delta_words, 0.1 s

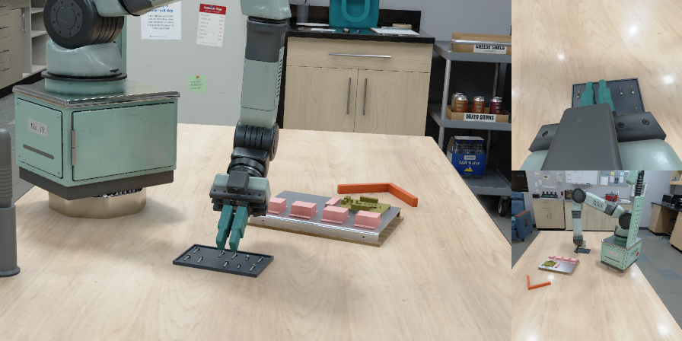R -27 458 1345, -19 62 -76, -97 0 24, 11. Camera 502, 1 24 97, 100 -4 0

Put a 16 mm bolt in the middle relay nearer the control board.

R right 1 down 2 tipaway 0
